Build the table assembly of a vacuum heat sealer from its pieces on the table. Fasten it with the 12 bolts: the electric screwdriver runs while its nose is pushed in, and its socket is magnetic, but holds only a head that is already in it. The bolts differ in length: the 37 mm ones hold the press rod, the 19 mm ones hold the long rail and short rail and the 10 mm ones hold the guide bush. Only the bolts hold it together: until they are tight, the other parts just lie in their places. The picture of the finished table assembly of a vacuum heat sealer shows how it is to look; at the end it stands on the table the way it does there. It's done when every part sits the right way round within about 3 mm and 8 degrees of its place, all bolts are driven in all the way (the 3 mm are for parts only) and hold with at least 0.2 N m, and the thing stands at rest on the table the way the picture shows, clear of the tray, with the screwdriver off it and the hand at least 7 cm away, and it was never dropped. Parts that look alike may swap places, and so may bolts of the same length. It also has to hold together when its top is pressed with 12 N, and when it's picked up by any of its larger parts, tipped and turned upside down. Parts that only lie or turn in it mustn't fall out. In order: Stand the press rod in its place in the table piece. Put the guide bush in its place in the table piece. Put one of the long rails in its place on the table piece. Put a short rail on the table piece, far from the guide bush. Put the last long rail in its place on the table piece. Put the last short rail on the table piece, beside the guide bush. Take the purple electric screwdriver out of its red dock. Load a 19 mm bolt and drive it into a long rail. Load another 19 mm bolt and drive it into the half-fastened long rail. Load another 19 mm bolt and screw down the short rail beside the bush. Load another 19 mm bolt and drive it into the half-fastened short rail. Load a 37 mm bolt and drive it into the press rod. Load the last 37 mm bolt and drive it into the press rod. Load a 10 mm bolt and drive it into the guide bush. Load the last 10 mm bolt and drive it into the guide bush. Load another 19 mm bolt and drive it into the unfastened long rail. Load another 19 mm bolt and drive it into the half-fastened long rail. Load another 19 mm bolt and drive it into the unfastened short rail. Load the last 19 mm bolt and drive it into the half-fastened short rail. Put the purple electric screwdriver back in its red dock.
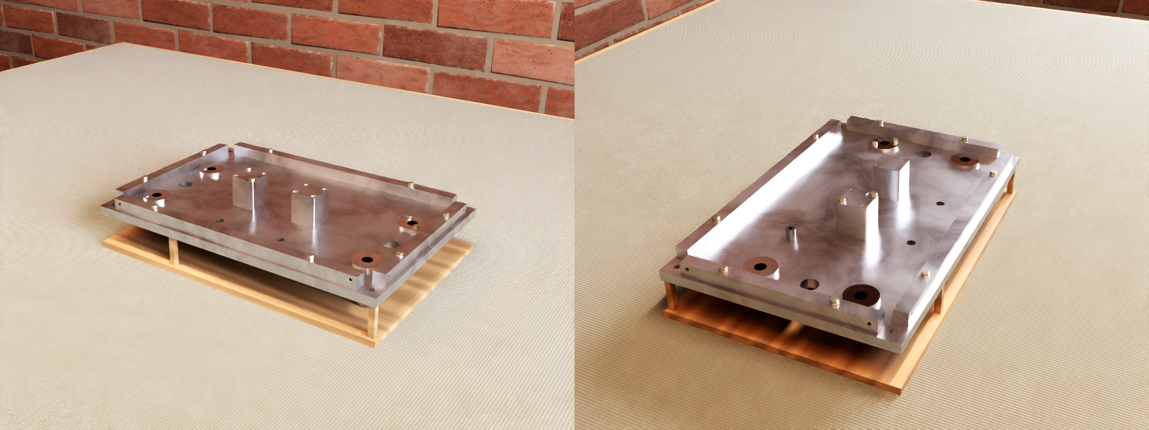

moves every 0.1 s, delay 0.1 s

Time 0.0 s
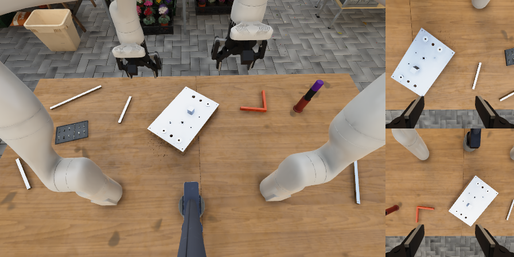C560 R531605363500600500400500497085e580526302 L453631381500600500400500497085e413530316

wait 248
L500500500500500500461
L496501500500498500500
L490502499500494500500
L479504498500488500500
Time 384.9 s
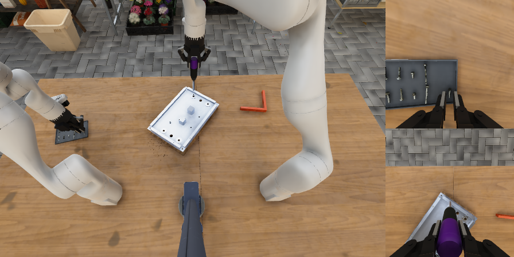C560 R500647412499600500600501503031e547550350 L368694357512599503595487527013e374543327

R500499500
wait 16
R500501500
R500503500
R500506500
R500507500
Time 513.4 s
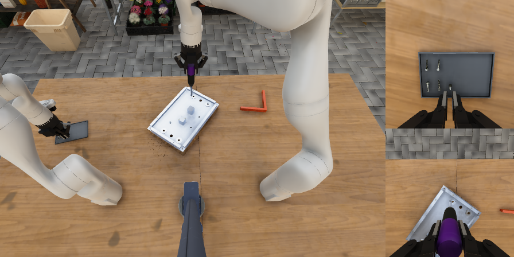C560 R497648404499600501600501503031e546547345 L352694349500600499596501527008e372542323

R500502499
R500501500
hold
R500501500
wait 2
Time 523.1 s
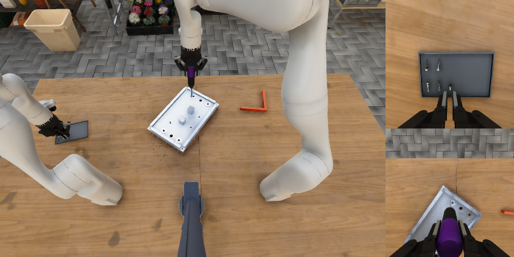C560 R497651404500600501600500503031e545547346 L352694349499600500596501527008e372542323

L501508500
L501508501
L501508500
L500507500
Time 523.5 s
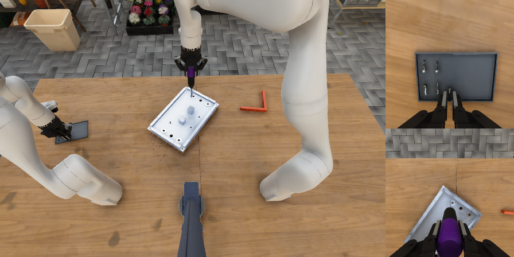C560 R497651404500600501600500503031e545547346 L353697349500600499596500527008e370544326

L500506500
hold
hold
L500502500500500500495
hold
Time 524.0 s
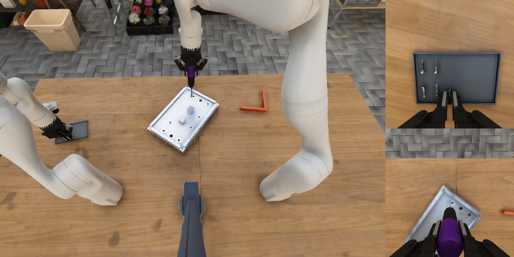C560 R497651404500600501600500503031e545547346 L352698349500600500596501527008e369545326

hold
L499499500
hold
L500502500
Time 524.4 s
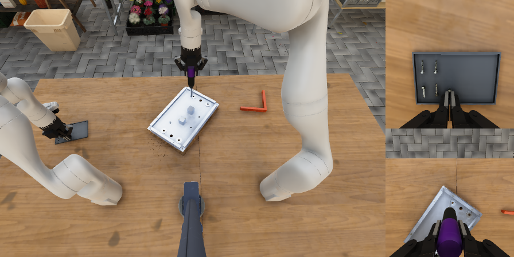C560 R497651404500600501600500503031e545547346 L352698349500600500596500527002e369545326

hold
hold
hold
hold
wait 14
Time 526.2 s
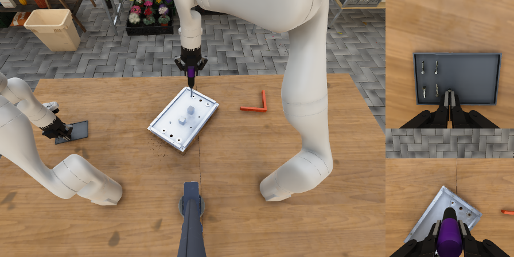C560 R497651404500600501600500503031e545547346 L352698349499600500596501527002e369545327

hold
hold
hold
hold
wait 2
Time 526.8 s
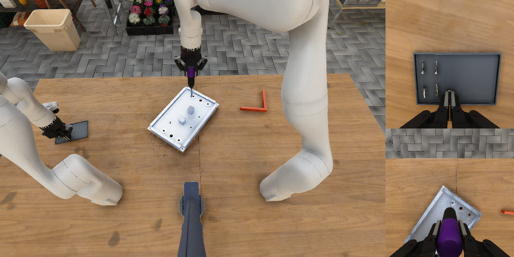C560 R497651404500600501600500503031e545547346 L352698349499600500596501527002e369545327

hold
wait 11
R499507500
R499505500
R500502500
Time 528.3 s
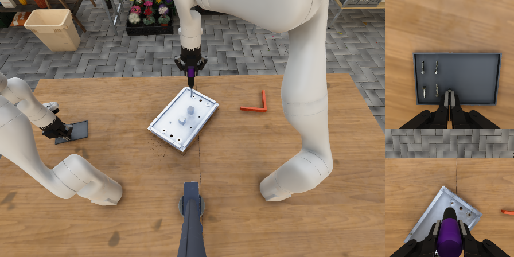C560 R497651404500600501600500503031e545548346 L352698349499600500596501527002e369545327

R500501499
R500500499
R499500499
hold
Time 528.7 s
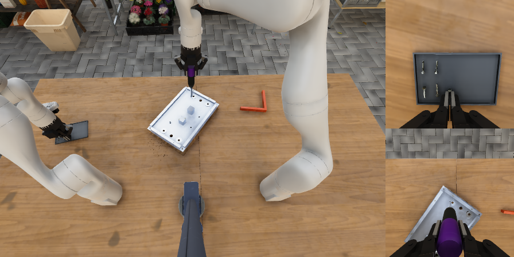C560 R497650404500600501600500503031e546547346 L352698349499600500596501527002e369545327

R499501499
hold
hold
hold
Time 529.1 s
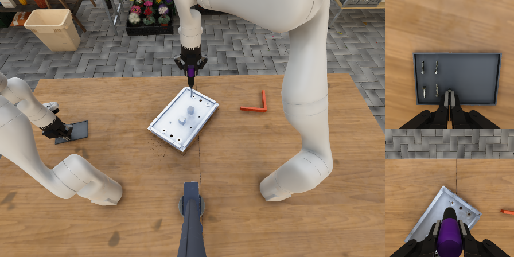C560 R497650404500600502600500503031e545547345 L352698349499600500596501527002e369545327

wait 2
R500502500
R500504500
R500505500
R500506500
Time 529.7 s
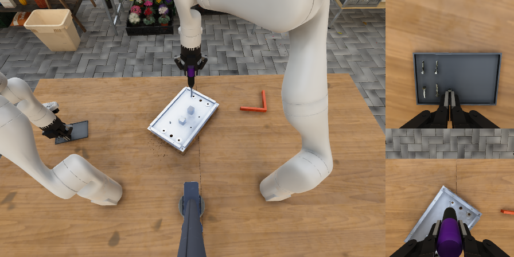C560 R497651404500600501600500503031e545547346 L352698349499600500596501527002e369545327

R500506500
R500506500
R500506500
R500507499
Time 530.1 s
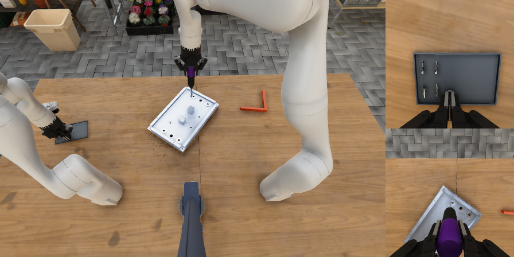C560 R497651404500600501600500503031e545547346 L352698349499600500596501527002e369545327

hold
R500507499
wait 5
Re497501499
hold
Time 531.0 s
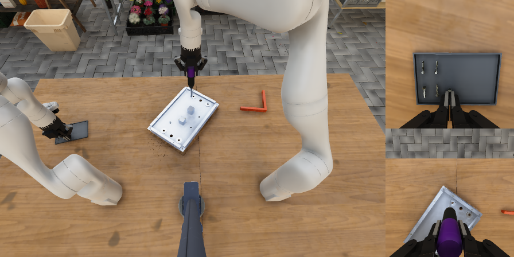C560 R497651404500600501600500503031e545547345 L352698349499600500596501527002e369545327

hold
hold
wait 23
L501501499
R500506500 L501497499
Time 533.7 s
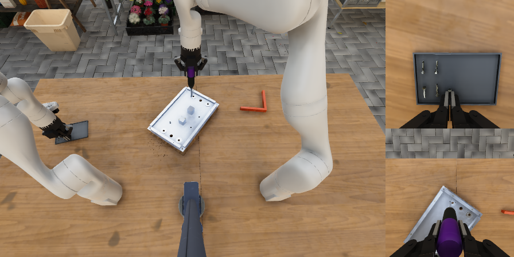C560 R497651404500600502600500503031e544547345 L352698349499600500596501527002e369545327

R500503500 L502491499
R500496499 L505482502500502498500
R499489498 L511477504500505496500
R497478496 L523478508500511492500
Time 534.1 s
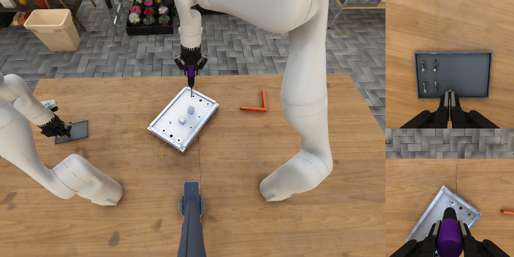C560 R497650404500600502600500503031e545547344 L355692350502600500597498524002e372541321

R494464492 L534482510501516488500
R489459487 L544486514502520485500
R485463479 L551488516503522482500
R479466472 L555491516504524481500
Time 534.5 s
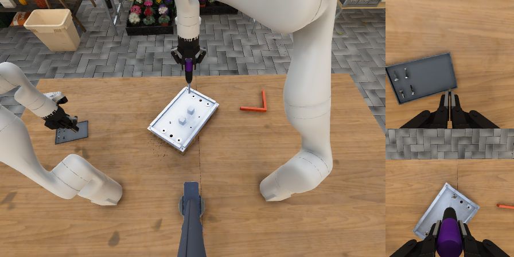C560 R493636398499600501600501503031e545544339 L372685355521598499598479496002e370541317

R478468469 L554491516506524480500
R481475473 L554492517508523480500
R486481480 L554492517510522480500
R492488489 L554491516511522480500
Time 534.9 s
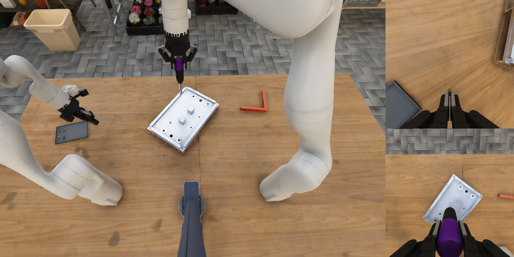C560 R485625387499600501600501503031e544541333 L394682362545589497582457462002e359547317

R496494495 L553489517513521480500
L553489518514520480500
L554490518515519480500
R500500500 L554491517516518480500
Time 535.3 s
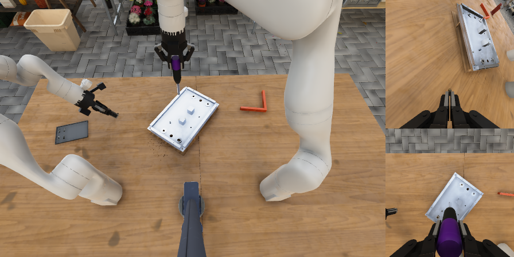C560 R484623386499600501600501503031e543541332 L416677369566575496553450432002e346560322

L554490516517517480500
L554490516518515480500
L554489517520514480500
L554490518521513479500
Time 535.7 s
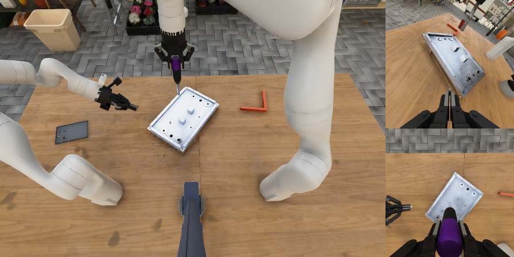C560 R484623386499600501600501503031e543541332 L439673376583555495521460411002e334581331

L554490518521511480500
L553490516521509480500
L551489515520507482500
L549492512517506485500
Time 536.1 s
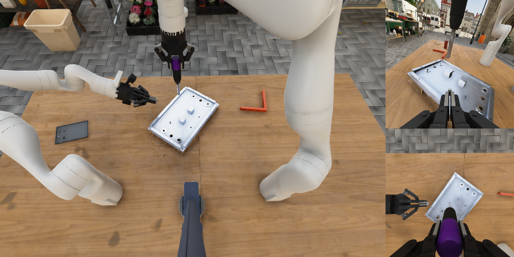C560 R484623386499600501600501503031e543541332 L461669384595532495499486401002e329610343

L546495509513504488500
L538499505508501492500
L530501501504500496500
L521502499
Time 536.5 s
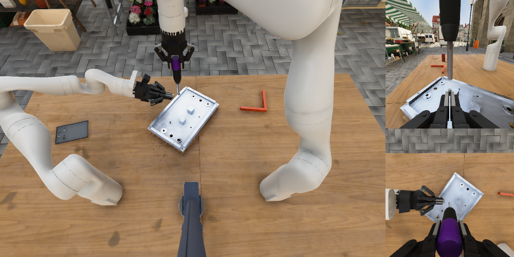C560 R484623386499600501600501503031e543541332 L477668386598521494494500400002e334626353

L514502500
hold
L502499500
L500499500
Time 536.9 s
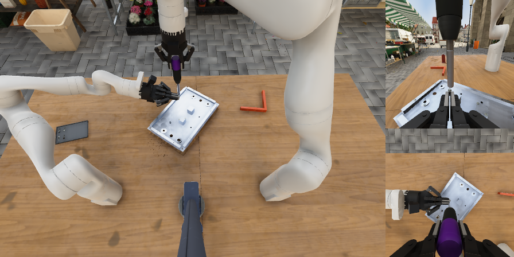C560 R484623386499600501600501503031e543541332 L480668386598521495494500400002e336627356

hold
hold
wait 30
L500497499
L499495498
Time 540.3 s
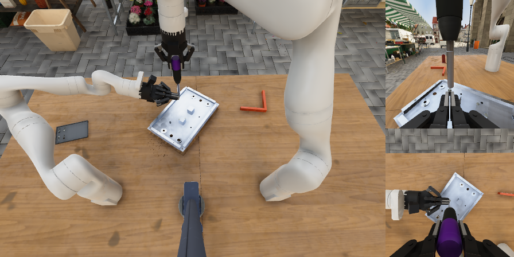C560 R484623386499600501600501503031e543541332 L480668386598521495494500400002e336627356

L499494499
L500495500
L500494500
L501493500
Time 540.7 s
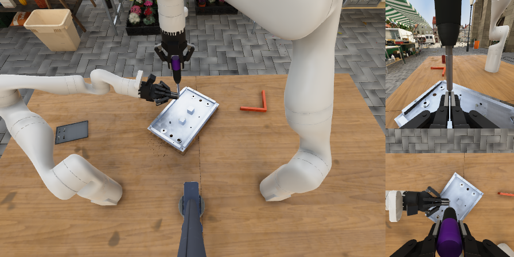C560 R484623386499600501600501503031e543541332 L480666386598521495495500400002e336625355

L501492500
L501493500
L500498499
L500503499
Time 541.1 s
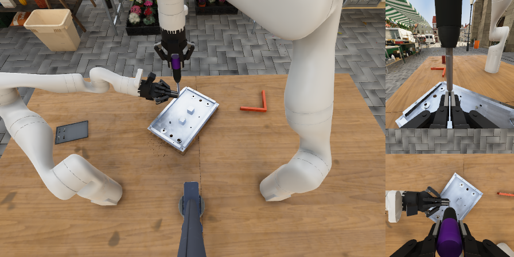C560 R484622386499600501600501503031e543541332 L480664386597522495494500400002e336624355

hold
R501502500500500500500 L500501500
hold
hold
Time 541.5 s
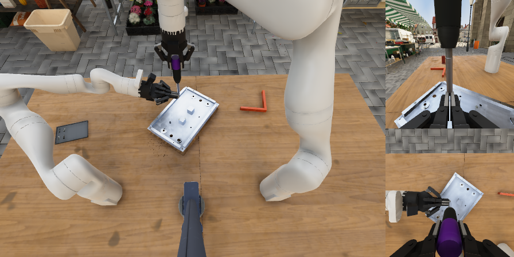C560 R484623386499600501600501503031e544541332 L480665386598521495495500400001e336625355

R500501500
hold
hold
hold
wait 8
